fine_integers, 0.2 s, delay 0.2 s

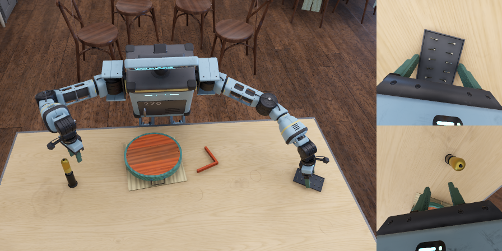R 457 -413 247, -1 0 -100, -71 -71 1, 44. L 505 764 21, 18 29 -94, 85 -53 0, 96. Base. Camera 1505 -17 1495, -70 8 -71, 9 100 3
45658,-41281,24726,28979,-12020,-116,4443,50518,76354,2071,-25739,-14239,-4464,9569,0,0,0

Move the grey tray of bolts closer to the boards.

45582,-41399,24719,28994,-12027,-109,4443,50591,72680,5757,-26230,-13382,-4613,8500,-11,19,-3
